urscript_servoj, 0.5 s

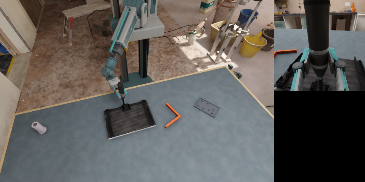R joints 41 60 33 33 108 -62 55, 613 -240 159, 96 27 0, 27 -96 0, 34. Torso joints 690. Base. Camera 1177 -277 909, -59 14 -79, 27 96 -3
servoj([0.7204, 1.0484, 0.033, 0.033, 1.8880, -1.0804, 0.9667])
rq_move(165)
set_torso([0.690])
set_base([0.000, 0.000, 0.0000])

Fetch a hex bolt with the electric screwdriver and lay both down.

servoj([0.7225, 1.0364, 0.036, 0.036, 1.8871, -1.0823, 0.9563])
rq_move(192)
